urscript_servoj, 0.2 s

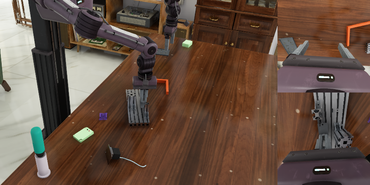R joints 77 24 -107 69 -65 -3 20, 533 -146 63, 0 0 -100, -90 -44 0, 7. L joints 103 45 -126 87 -63 11 -49, 525 302 174, 0 -1 -100, -1 -100 1, 102. Torso joints 800. Base. Camera 903 -1281 873, -28 79 -54, 93 36 4
servoj([1.3441, 0.4140, -1.8746, 1.2070, -1.1261, -0.0561, 0.3550]) # right
rq_move(239) # right
servoj([1.8020, 0.7915, -2.2051, 1.5181, -1.1061, 0.1845, -0.8609]) # left
rq_move(19) # left
set_torso([0.800])
set_base([0.000, 0.000, 0.0000])

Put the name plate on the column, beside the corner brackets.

servoj([1.3311, 0.4060, -1.8783, 1.1898, -1.1118, -0.0584, 0.3465]) # right
rq_move(255) # right
servoj([1.8006, 0.7911, -2.2041, 1.5178, -1.1053, 0.1856, -0.8596]) # left
set_base([0.000, 0.000, -0.0003])
